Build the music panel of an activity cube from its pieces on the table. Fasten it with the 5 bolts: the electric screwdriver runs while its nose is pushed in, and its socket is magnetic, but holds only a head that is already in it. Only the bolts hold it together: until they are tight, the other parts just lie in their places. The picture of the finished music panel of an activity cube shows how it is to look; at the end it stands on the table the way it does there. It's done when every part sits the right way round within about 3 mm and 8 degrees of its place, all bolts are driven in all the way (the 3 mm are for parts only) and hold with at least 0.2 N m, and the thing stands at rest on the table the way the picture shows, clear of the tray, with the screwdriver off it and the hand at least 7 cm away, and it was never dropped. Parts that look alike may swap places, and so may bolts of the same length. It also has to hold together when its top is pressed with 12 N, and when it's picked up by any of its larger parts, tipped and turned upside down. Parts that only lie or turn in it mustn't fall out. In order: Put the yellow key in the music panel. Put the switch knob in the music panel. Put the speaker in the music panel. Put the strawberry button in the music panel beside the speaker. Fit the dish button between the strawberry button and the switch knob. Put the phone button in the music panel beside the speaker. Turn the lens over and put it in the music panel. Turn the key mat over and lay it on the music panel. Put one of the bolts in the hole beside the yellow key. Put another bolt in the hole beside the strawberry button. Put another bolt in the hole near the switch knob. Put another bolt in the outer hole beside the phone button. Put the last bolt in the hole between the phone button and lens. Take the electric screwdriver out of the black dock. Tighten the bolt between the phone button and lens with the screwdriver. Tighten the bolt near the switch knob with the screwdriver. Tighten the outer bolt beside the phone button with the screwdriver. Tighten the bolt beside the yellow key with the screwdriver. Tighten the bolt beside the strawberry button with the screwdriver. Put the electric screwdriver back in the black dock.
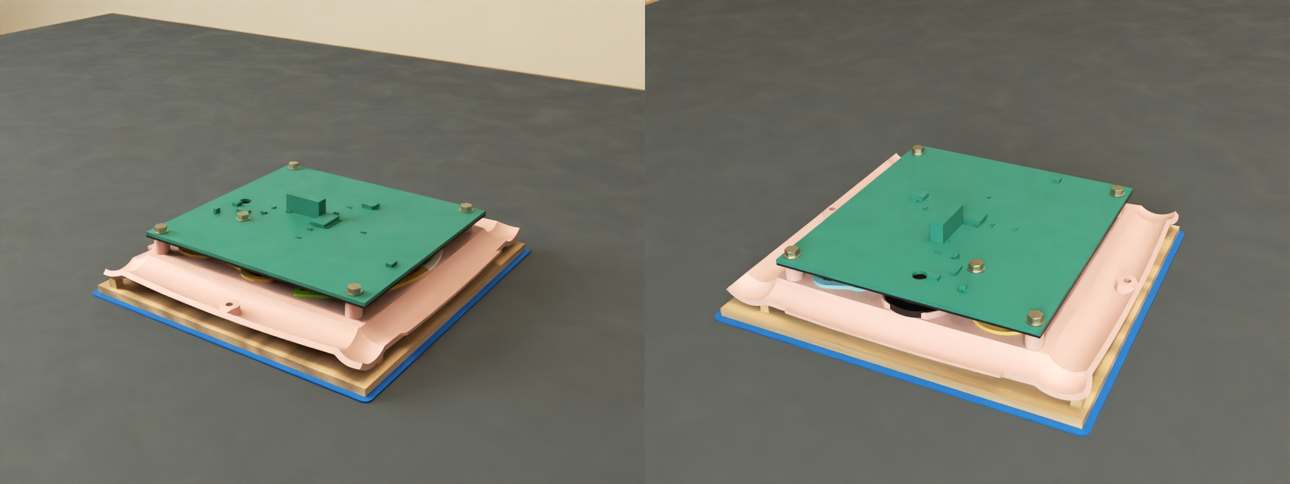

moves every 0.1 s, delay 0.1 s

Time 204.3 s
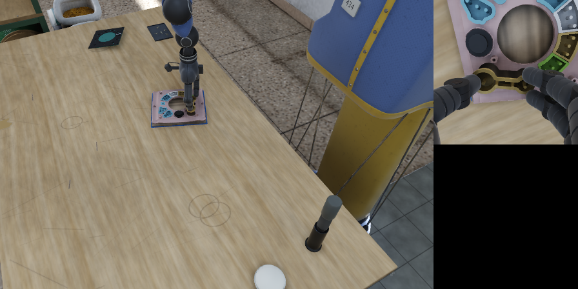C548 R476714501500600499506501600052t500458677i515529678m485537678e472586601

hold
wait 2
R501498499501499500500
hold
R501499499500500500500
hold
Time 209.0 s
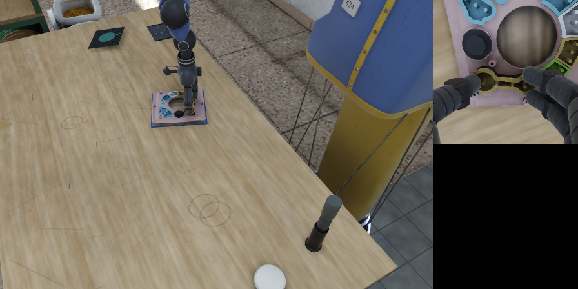C548 R475717502502600500502500600052t500458677i515529678m485537678e471587599

R501501499
R502501499
R502501499
R501501499
R501500499
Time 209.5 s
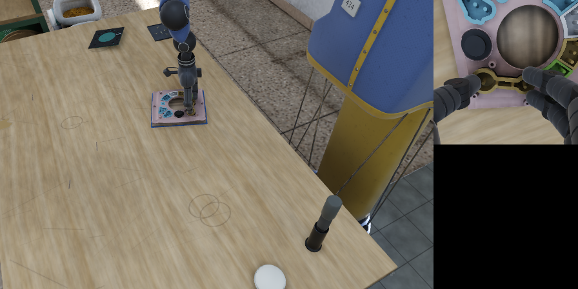C548 R475718501502600500502500600052t500458677i515529678m485537678e470588599

R502500499
R502501500
R501501500
R501501500
hold
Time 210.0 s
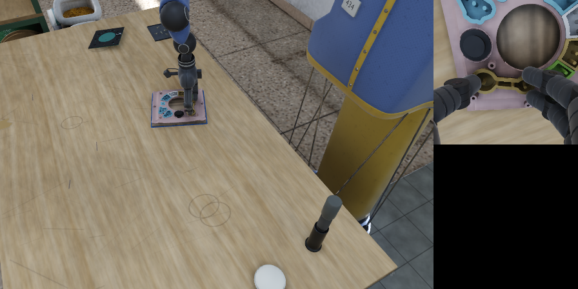C548 R475719501503600500502500600052t500458676i515528678m485537678e470588599

R501501500
hold
R501500499
R501500499
hold
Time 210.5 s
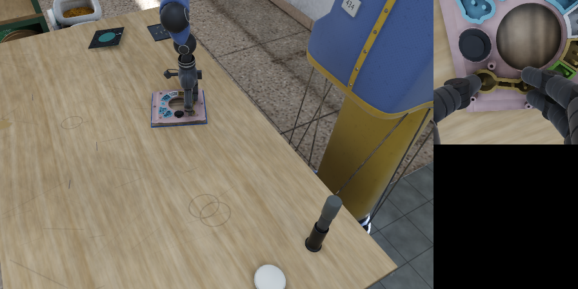C548 R475720501503600500502500600051t500459676i515528678m485537678e470589598

R501500500
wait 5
Rt500502500i500501500m500499500
Rt500500501i500507500m500501500
Rt500498500i500513500m500504500
Ri500513500m500505500
hold
